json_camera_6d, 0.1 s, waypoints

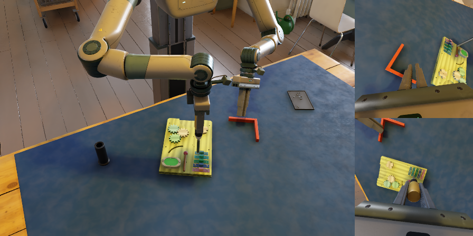R 80 27 1056, 3 69 72, 4 72 -69, 34. L 289 -20 1310, -11 98 17, -83 0 -56, 12. Base. Camera 1736, 0 -72 -69
{"right": {"position": [0.080, 0.027, 1.056], "rotation": [0.999, -0.048, 0.008, 0.040, 0.720, -0.693], "gripper": 0.034}, "left": {"position": [0.289, -0.020, 1.310], "rotation": [0.546, 0.206, -0.812, -0.830, 0.002, -0.558], "gripper": 0.012}, "base": [0.000, 0.000, 0.000]}

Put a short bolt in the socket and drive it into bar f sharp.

{"right": {"position": [0.077, 0.045, 1.065], "rotation": [0.999, -0.041, 0.017, 0.041, 0.697, -0.716], "gripper": 0.000}, "left": {"position": [0.356, -0.036, 1.331], "rotation": [0.770, 0.254, -0.585, -0.632, 0.176, -0.755], "gripper": 0.012}, "base": [0.000, 0.000, -0.001]}
